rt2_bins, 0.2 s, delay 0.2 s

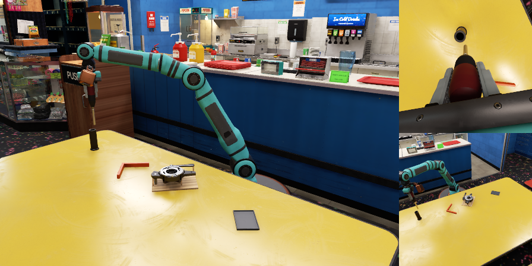R 466 -718 1071, 0 0 -100, -75 67 -1, 37. Base. Camera 1694 491 1424, -85 -41 -33, -43 90 0

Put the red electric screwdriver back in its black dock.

0 127 129 104 128 128 128 193 128 128 128
